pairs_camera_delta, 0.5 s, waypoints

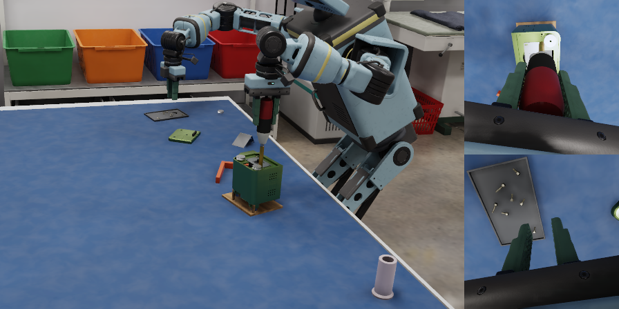R -225 -223 2433, -5 93 38, 56 34 -76, 25. L 85 -92 1698, -6 92 38, -95 6 -31, 37. Base. Camera 807, 5 -93 -37

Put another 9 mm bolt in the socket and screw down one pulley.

R: position x=-8 y=+18 z=+38 rotation rx=-1.8 ry=+33.2 rz=+13.7 | L: position x=+0 y=+6 z=+1 rotation rx=-0.1 ry=+0.1 rz=-0.3 grip=-37
